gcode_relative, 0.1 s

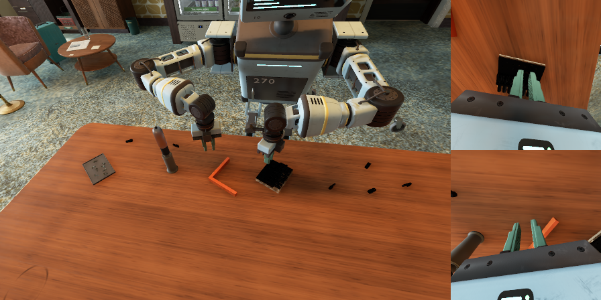R 421 -252 69, 0 1 -100, -28 96 1, 22. L 455 -6 73, -1 0 -100, -88 47 1, 12. Base. Camera 994 -50 717, -65 -15 -74, -17 98 -5

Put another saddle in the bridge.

T1 G91 G1 X-2.1 Y-22.6 Z-0.6 A0.1 B-0.1 C-4.9 S22.4
T2 G91 G1 X6.9 Y-3.4 Z-6.4 A0.0 B0.0 C0.0 S9.5
